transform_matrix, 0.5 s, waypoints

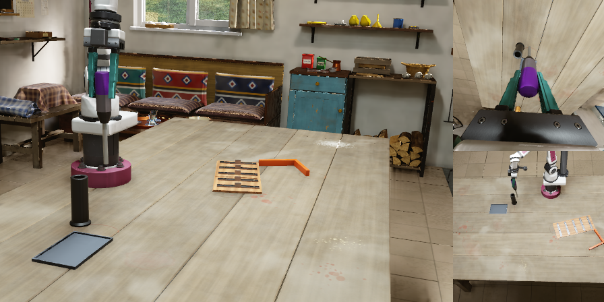R 162 -280 1061, 4 -18 -98, 99 13 1, 33. Camera 752 -1339 1242, -26 93 -25, 96 28 4
matrix: -0.124 0.992 0.037 0.162 0.975 0.129 -0.180 -0.280 -0.183 0.014 -0.983 1.061; gripper: 0.033

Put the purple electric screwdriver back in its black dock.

matrix: -0.193 0.980 0.039 0.127 0.960 0.197 -0.201 -0.323 -0.205 -0.002 -0.979 1.058; gripper: 0.024
